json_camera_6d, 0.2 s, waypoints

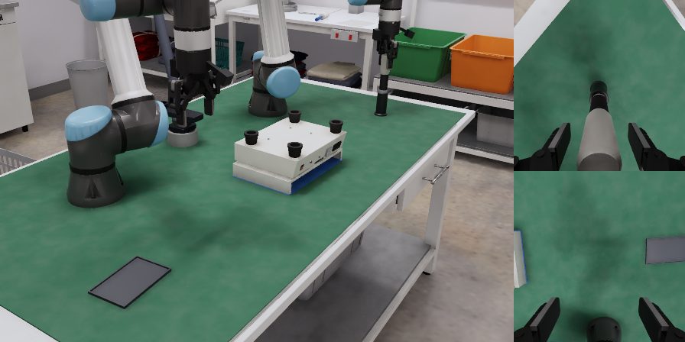R -133 -122 1225, -1 91 42, -56 35 -75, 85. L 466 -395 2028, 0 91 42, 19 41 -89, 66. Camera 704, 1 -90 -43
{"right": {"position": [-0.133, -0.122, 1.225], "rotation": [0.828, 0.244, -0.505, -0.561, 0.348, -0.751], "gripper": 0.085}, "left": {"position": [0.466, -0.395, 2.028], "rotation": [0.981, -0.079, 0.175, 0.192, 0.409, -0.892], "gripper": 0.066}}

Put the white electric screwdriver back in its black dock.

{"right": {"position": [-0.133, -0.122, 1.225], "rotation": [0.827, 0.244, -0.506, -0.562, 0.348, -0.750], "gripper": 0.085}, "left": {"position": [0.466, -0.395, 2.028], "rotation": [0.981, -0.077, 0.176, 0.192, 0.409, -0.892], "gripper": 0.066}}
